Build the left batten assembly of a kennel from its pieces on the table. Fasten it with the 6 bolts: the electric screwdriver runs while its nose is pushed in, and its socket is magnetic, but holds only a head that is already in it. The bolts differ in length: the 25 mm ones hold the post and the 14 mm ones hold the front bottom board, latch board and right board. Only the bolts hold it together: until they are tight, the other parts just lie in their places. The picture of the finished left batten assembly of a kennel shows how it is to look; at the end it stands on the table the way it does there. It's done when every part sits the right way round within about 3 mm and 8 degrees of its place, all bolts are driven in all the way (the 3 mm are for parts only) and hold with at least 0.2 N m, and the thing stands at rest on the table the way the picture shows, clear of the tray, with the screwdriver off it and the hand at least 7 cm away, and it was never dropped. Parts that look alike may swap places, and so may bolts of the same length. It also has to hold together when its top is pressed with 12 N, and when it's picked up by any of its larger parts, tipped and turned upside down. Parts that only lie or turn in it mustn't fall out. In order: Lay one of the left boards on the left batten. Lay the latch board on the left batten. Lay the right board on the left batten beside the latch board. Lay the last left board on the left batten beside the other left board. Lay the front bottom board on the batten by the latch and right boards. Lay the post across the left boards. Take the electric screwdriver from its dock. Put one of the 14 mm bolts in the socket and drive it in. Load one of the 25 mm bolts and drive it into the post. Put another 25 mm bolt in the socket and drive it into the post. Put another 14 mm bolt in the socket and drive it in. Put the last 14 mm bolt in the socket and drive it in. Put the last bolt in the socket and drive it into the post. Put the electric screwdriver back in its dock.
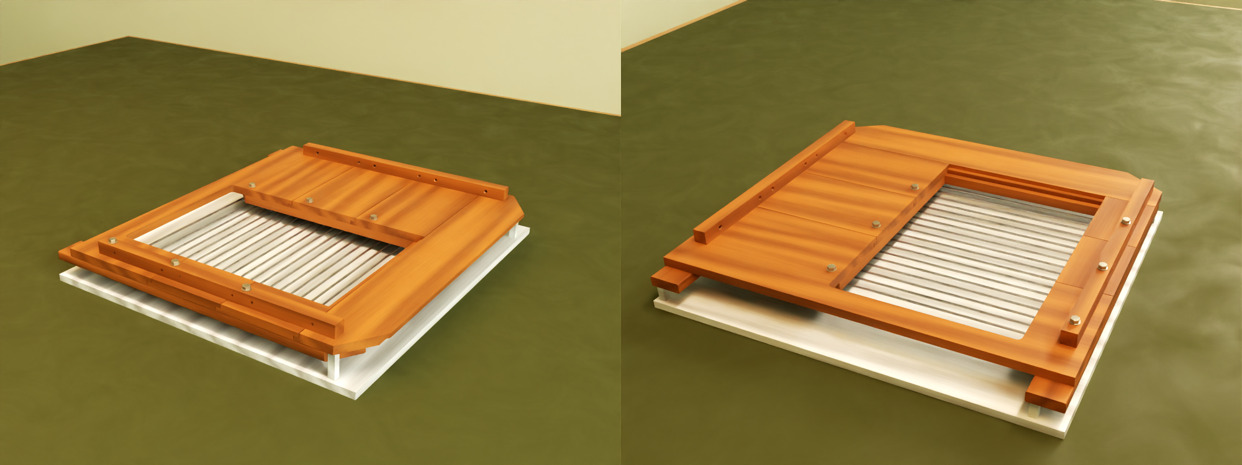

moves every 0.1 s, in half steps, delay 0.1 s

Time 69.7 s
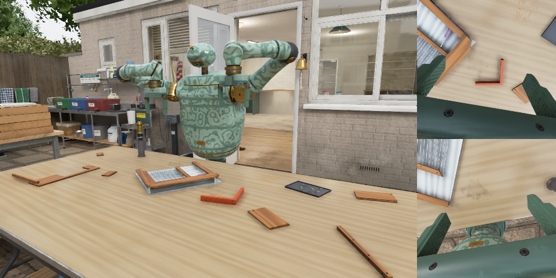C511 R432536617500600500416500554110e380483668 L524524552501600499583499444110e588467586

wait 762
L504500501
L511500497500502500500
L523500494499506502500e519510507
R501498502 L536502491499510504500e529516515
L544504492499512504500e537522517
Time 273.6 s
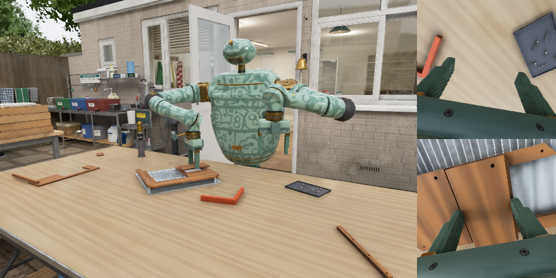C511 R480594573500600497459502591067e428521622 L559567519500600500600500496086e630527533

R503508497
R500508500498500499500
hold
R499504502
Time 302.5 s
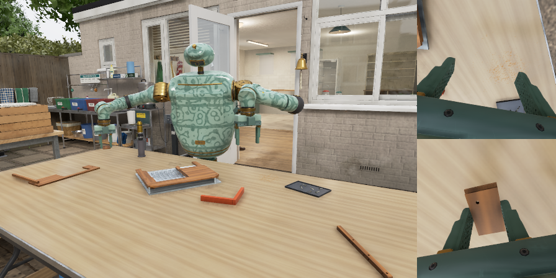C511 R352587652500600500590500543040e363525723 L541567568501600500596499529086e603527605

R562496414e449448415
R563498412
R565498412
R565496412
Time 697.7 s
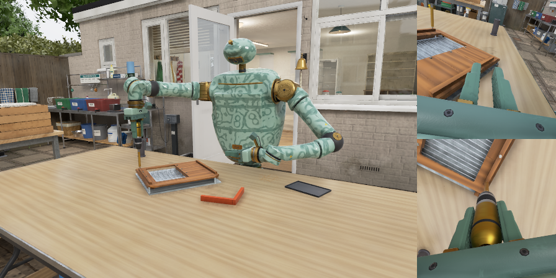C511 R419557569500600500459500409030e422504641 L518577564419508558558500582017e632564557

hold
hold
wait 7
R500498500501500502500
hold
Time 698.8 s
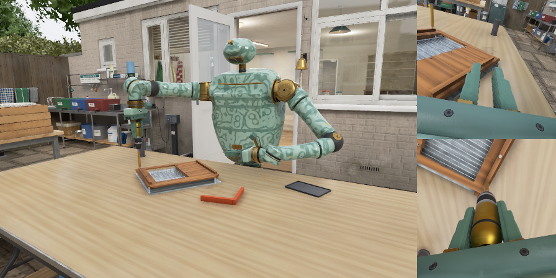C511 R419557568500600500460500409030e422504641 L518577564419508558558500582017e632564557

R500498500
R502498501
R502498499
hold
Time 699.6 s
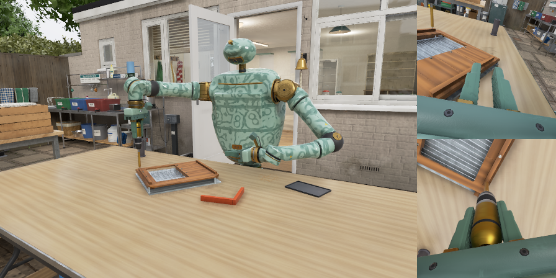C511 R419557568499600500460500409030e422504641 L518577564419508558558501582017e632564557

hold
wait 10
R502498501
hold
R504498499
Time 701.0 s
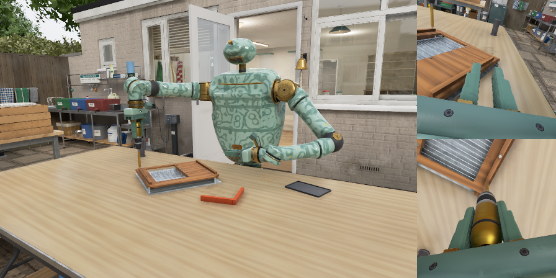C511 R419557568499600500459500409030e422504641 L518577564419508558558500582017e632564557

hold
hold
R499498502
hold
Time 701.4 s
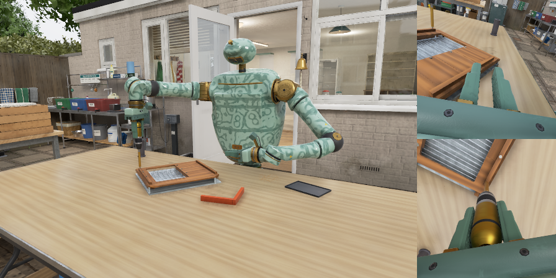C511 R420557568499600501460500409030e422504640 L518577564419508558558500582017e632564557

R499500502
hold
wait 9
R499504502
R499508502
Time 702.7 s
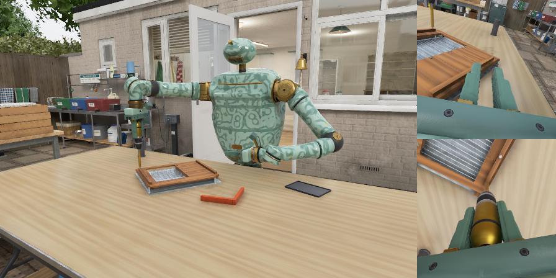C511 R420557568499600500460500409030e422504641 L518577564419508558558501582017e632564557

R500510500
R500510500
hold
R499508502
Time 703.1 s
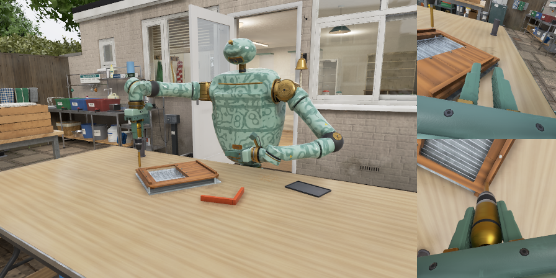C511 R420558568499600500460500409030e422505640 L518577564419508558558501582017e632564557

hold
hold
hold
R499508502
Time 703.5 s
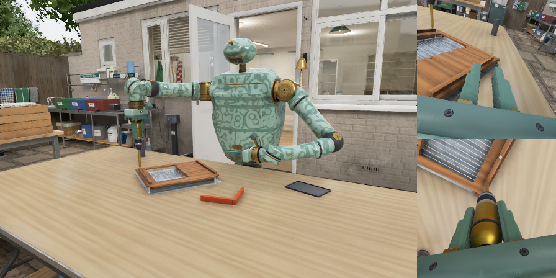C511 R420558568499600500460500409030e422505641 L518577565419508558558501582017e632564557

R499510502
hold
hold
hold
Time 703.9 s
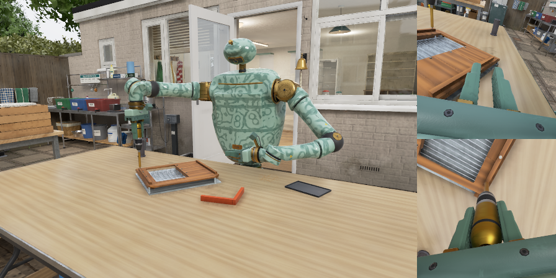C511 R420558568499600500460500409030e422505641 L518577565419508558558501582017e632564557

hold
R499510502
hold
hold
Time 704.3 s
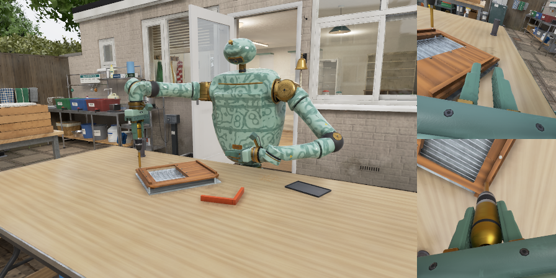C511 R420558568499600500460500409030e422505641 L518577565419508558558501582017e632564557

hold
hold
hold
hold
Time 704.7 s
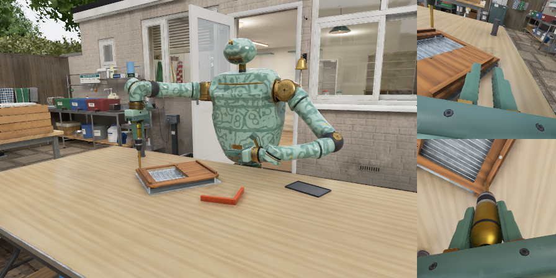C511 R420558568499600500460500409030e422505641 L518577564419508558558501582017e632564557

R499510502
hold
hold
hold
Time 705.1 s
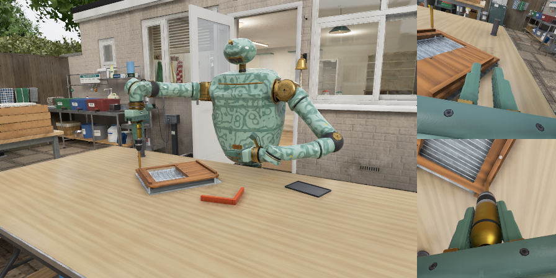C511 R420558568499600500460500409030e422505641 L518577565419508558558501582017e632564557

hold
hold
R498510501
hold
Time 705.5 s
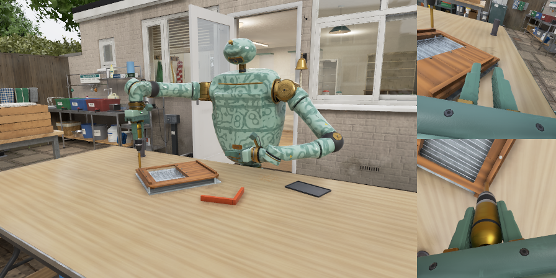C511 R420559568499600500460500409030e422505641 L518577565419508558558501582017e632564557

hold
hold
hold
hold
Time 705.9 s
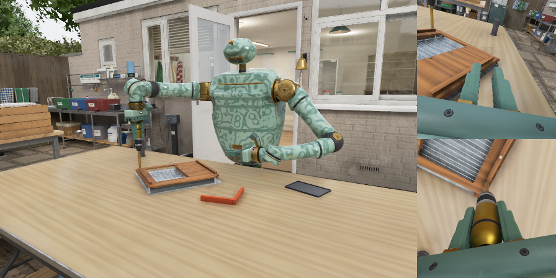C511 R420559568499600500460500409030e422505641 L518577564419508558558501582017e632564557

hold
R499510502
hold
hold
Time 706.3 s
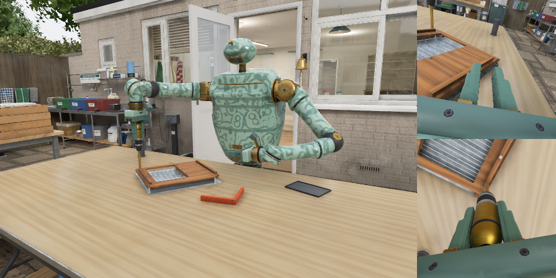C511 R420559568499600500460500409030e422505641 L518576565419508558558501582017e632564557

hold
hold
hold
hold
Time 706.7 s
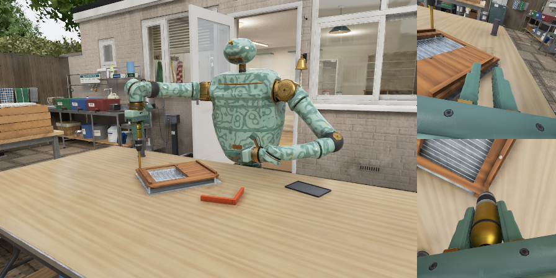C511 R420559568499600500460500409030e422505641 L518577565419508558558501582017e632564557

hold
R499510502
hold
hold
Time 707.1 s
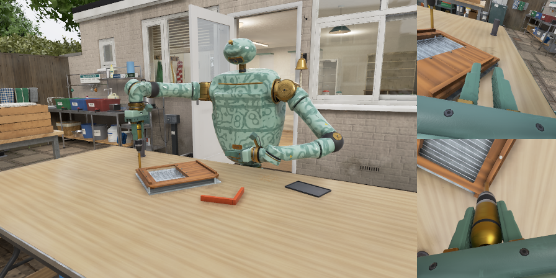C511 R420559568499600500460500409030e422505641 L518576565419508558558501582017e632564557

hold
hold
hold
hold
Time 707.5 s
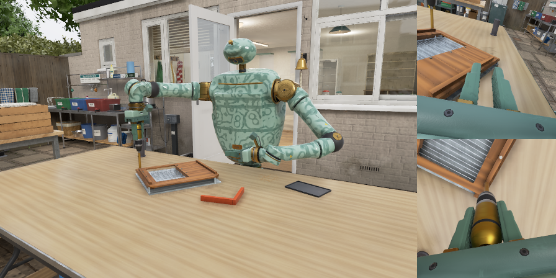C511 R420559568499600500460500409030e422505641 L518577564419508558558501582017e632564557

hold
R499510502
hold
hold
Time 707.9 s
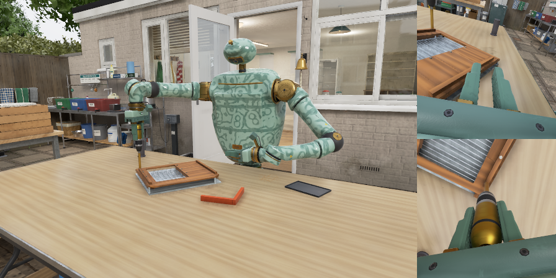C511 R420559568499600500460499409030e422506641 L518576565419508558558501582017e632564557

R498508501502500501500
hold
R499510502
R499510502
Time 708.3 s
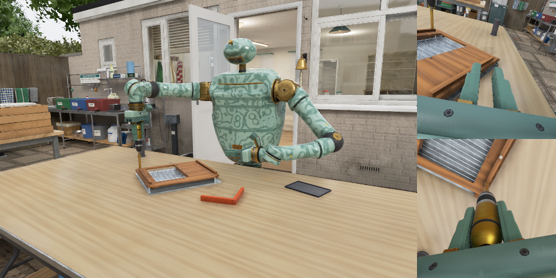C511 R420559568499600500460500409030e422506641 L518577564419508558558501582017e632564557

hold
hold
hold
hold
